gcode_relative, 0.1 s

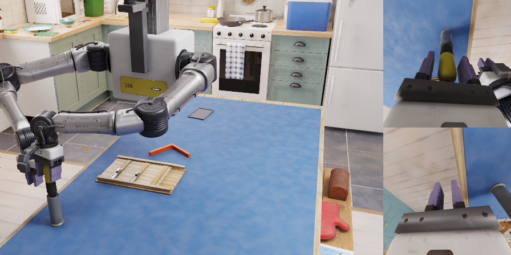R 480 -250 80, 0 0 -100, 0 100 0, 20. L 573 -91 194, 8 -2 -100, -19 -98 1, 51. Base. Camera 1472 769 877, -85 -34 -41, -38 93 0

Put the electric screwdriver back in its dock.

T2 G91 G1 X0.0 Y0.0 Z0.0 A0.0 B0.0 C0.0 S53.8
